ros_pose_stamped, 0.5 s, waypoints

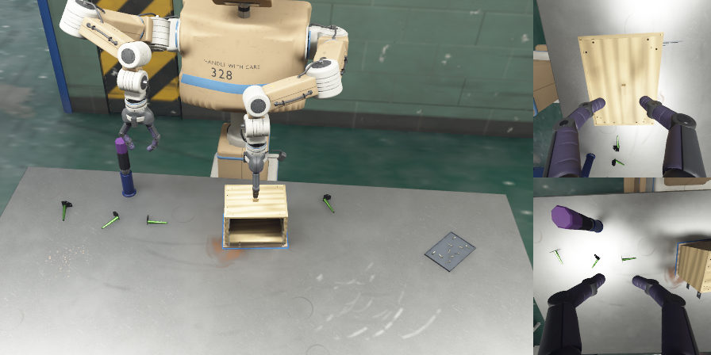R 345 -282 284, 0 0 -100, 7 100 0, 39, tips 0 -33 146, 0 22 145. L 400 67 201, -3 0 -100, 99 10 -3, 50, tips 0 33 146, 0 -33 146. Base. Camera 1726 145 1416, -75 -2 -66, -6 100 3
right_pose: {position: {x: 0.3450, y: -0.2815, z: 0.2840}, orientation: {x: -0.036, y: -0.999, z: 0.000, w: 0.000}}
right_gripper: {position: 0.0388}
right_thumb: {thumb_x: 0.0000, thumb_y: -0.0330, thumb_z: 0.1459}
right_index: {index_x: 0.0000, index_y: 0.0223, index_z: 0.1449}
left_pose: {position: {x: 0.4005, y: 0.0675, z: 0.2015}, orientation: {x: -0.672, y: -0.740, z: 0.011, w: 0.010}}
left_gripper: {position: 0.0495}
left_thumb: {thumb_x: 0.0000, thumb_y: 0.0335, thumb_z: 0.1461}
left_index: {index_x: 0.0000, index_y: -0.0326, index_z: 0.1464}
base: {forward: 0.0000, left: 0.0000, turn_left: 0.000}

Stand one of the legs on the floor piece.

right_pose: {position: {x: 0.3647, y: -0.2743, z: 0.2080}, orientation: {x: -0.297, y: -0.955, z: 0.009, w: -0.005}}
right_gripper: {position: 0.0004}
right_thumb: {thumb_x: 0.0000, thumb_y: -0.0086, thumb_z: 0.1251}
right_index: {index_x: 0.0000, index_y: 0.0013, index_z: 0.1202}
left_pose: {position: {x: 0.4007, y: 0.0676, z: 0.2014}, orientation: {x: -0.672, y: -0.740, z: 0.011, w: 0.010}}
left_gripper: {position: 0.0500}
left_thumb: {thumb_x: 0.0000, thumb_y: 0.0334, thumb_z: 0.1462}
left_index: {index_x: 0.0000, index_y: -0.0323, index_z: 0.1464}
base: {forward: 0.0000, left: -0.0001, turn_left: 0.000}
